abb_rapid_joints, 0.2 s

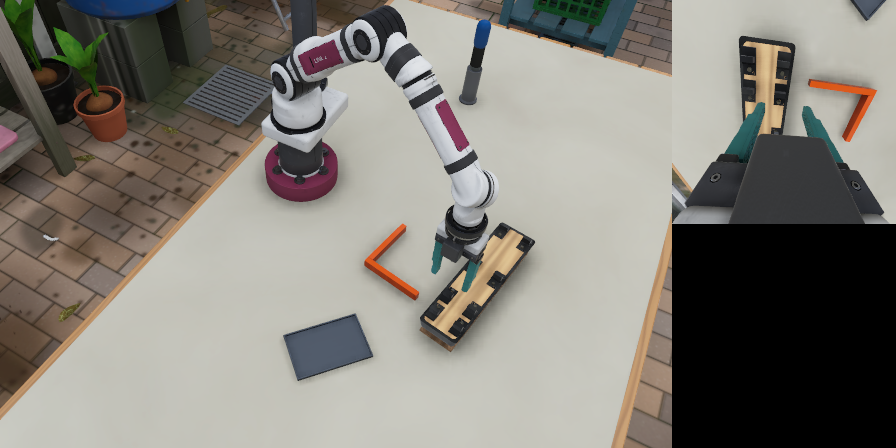R joints 20 42 88 -15 58 63, 431 -159 853, 1 0 -100, -99 15 -1, 55. Camera 539 -804 1764, -31 55 -78, 87 49 1
MoveAbsJ [20.3,42.1,87.8,-15.3,58.1,62.6], vmax, fine, tool0;
g_MoveTo 55.0;

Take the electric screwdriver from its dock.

MoveAbsJ [16.4,34.3,98.6,-12.4,51.7,57.8], vmax, fine, tool0;
